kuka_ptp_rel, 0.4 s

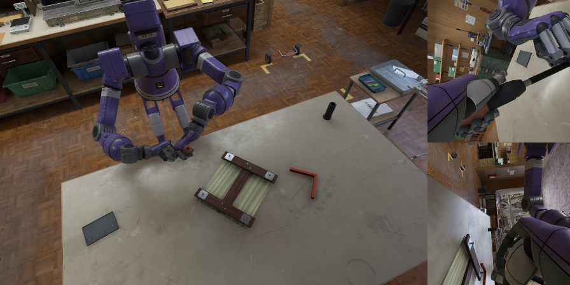R joints 69 32 -30 92 106 -70 -110, 543 -33 177, 50 62 -60, -60 75 28, 0, tips 18 40 106, 19 52 108, 6 44 65, -10 42 57. L joints 112 27 -69 82 81 -51 -49, 663 -12 278, 61 -7 -79, 0 100 -9, 0, tips 65 -96 79, 21 -30 73, 6 -26 66, -11 -26 62. Torso joints 385. Base. Camera 1226 -67 1119, -59 18 -79, 35 93 -5

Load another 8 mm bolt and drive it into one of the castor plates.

R: PTP_REL {A1 -0.67, A2 2.79, A3 -2.20, A4 8.58, A5 -9.98, A6 6.83, A7 10.96}
L: PTP_REL {A1 2.80, A2 -1.02, A3 -2.98, A4 1.81, A5 -8.18, A6 -4.50, A7 12.46}
